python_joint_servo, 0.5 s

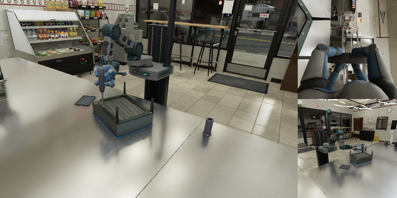R joints -4 6 52 123 -84 -58 -37, 739 206 1010, 87 49 1, 34 -61 72, 43, tips 0 -32 156, 31 0 156, 0 31 156, -30 0 155. Torso joints 579. Base. Camera 1423 970 1358, -76 -50 -41, -57 82 5
arm.servo_j([-0.070, 0.102, 0.911, 2.142, -1.458, -1.021, -0.653])
arm.gripper.move(0.043)
arm.move_thumb(0.000, -0.032, 0.156)
arm.move_index(0.031, 0.000, 0.156)
arm.move_middle(0.000, 0.031, 0.156)
arm.move_ring(-0.030, 0.000, 0.155)
torso.move(0.579)
base.move(0.000, 0.000, 0.000)

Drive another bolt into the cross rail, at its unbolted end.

arm.servo_j([-0.063, 0.095, 0.914, 2.155, -1.471, -1.022, -0.676])
arm.gripper.move(0.028)
arm.move_thumb(0.001, -0.015, 0.149)
arm.move_index(-0.004, 0.002, 0.136)
arm.move_middle(0.009, -0.002, 0.138)
arm.move_ring(-0.002, 0.002, 0.140)
